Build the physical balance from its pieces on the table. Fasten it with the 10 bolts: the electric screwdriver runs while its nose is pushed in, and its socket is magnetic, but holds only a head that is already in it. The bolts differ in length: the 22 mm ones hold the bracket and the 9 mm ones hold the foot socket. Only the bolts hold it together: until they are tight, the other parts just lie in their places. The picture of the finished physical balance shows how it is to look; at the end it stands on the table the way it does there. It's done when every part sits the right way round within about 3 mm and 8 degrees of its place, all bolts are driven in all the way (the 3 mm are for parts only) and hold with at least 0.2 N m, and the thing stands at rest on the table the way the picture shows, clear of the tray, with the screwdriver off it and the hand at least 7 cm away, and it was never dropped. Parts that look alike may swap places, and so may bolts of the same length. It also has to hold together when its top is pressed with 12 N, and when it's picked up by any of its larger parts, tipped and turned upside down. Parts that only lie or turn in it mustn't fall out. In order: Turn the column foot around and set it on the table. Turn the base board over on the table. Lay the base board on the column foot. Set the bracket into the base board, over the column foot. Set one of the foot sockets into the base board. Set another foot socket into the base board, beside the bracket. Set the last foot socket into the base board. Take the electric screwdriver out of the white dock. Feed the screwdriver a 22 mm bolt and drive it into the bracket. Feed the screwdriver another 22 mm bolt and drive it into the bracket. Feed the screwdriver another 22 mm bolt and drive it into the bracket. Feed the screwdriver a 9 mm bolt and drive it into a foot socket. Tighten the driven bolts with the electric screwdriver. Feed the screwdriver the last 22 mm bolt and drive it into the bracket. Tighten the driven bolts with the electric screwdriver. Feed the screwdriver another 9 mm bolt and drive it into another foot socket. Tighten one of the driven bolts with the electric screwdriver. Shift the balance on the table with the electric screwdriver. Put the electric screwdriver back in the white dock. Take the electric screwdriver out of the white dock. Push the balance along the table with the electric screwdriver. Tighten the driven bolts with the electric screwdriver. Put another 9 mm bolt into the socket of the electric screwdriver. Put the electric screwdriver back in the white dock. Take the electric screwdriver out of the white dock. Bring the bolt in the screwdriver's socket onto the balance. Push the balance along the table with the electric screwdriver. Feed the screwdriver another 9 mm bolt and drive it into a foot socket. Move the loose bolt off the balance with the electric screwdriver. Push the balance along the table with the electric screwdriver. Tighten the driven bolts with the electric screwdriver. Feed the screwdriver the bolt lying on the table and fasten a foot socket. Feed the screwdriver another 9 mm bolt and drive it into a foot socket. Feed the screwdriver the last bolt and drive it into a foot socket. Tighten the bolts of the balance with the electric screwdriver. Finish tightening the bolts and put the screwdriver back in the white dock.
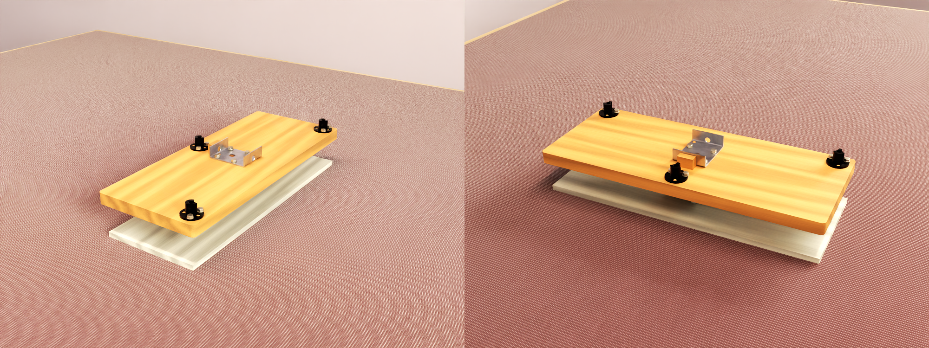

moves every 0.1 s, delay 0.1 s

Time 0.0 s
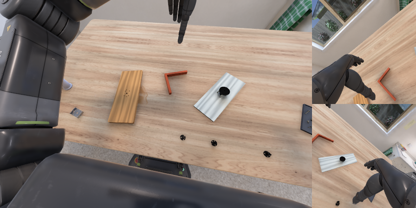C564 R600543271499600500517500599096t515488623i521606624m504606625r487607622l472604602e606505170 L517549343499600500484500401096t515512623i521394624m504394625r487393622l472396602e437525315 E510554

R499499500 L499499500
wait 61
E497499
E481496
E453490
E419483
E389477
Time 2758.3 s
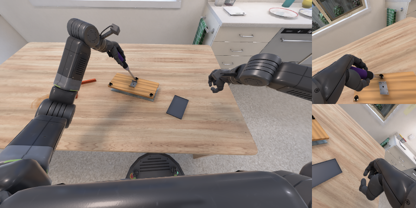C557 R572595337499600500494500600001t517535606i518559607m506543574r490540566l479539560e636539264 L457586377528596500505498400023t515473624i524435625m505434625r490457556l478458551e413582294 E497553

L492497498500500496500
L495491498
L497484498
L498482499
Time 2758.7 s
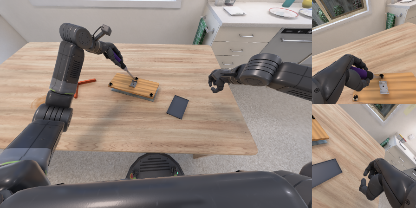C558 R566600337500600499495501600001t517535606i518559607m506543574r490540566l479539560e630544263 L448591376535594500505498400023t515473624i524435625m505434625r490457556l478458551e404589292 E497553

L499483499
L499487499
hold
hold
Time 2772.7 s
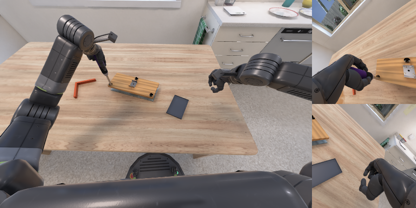C557 R572594337499600500494500600001t517535606i518559607m506543574r490540566l479539560e636539264 L436584365494600498531500405019t521471624i523438625m506435625r489456556l478458551e403577291 E497553

Lt500501500i500499500m500499500r500500499
Lt499502500i500499500m500499500r500499500
Lt498502500i500499500m500498500r500499500
Lt498502500i500498500m500498500r500500499
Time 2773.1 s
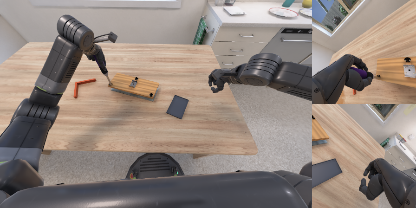C557 R572594337499600500494500600001t517535606i518559607m506543574r490540566l479539560e637539264 L435584365493600497532500405024t523473624i524436625m506433625r489456556l478458551e403576291 E497553

Lt498503500i499496500m500496500r500501500
Lt498503500m500498500
Lt499503500i500498500
Lt499502500r500500499
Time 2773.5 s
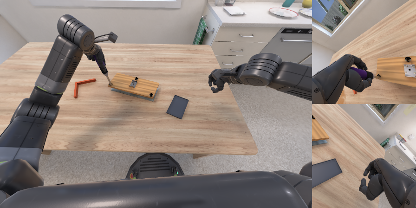C557 R573594337499600500494500600001t517535606i518559607m506543574r490540566l479539560e637539264 L435584365492600497532499405030t521476624i523432625m506430625r489456556l478458551e403576291 E497553

Li500501500
hold
hold
Lt500499500
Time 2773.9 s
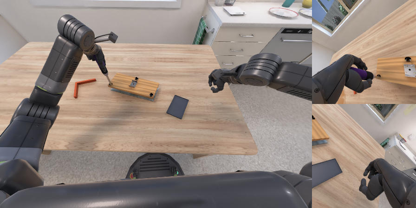C557 R573594337499600500494500600001t517535606i518559607m506543574r490540566l479539560e637539264 L435584365492600497532499405032t521478624i523433625m506430625r489456556l478458551e403576291 E497553

hold
Lr500499499
Lt500499500
hold
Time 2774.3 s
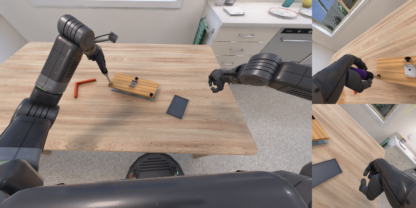C557 R572594337499600500494500600001t517535606i518559607m506543574r490540566l479539560e637539264 L435584365492600497532499405031t521477624i523433625m506430625r489456556l478458551e403576291 E497553

hold
Lt500499500
hold
Lr501500500
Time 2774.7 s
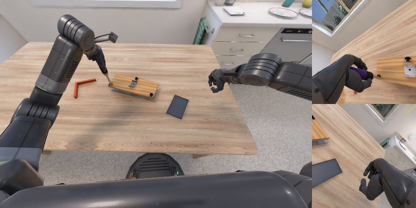C557 R572594337499600500494500600001t517535606i518559607m506543574r490540566l479539560e637539264 L435584365492600497532499405030t521477623i523433625m506430625r489456556l478458551e403576291 E497553

hold
hold
hold
hold
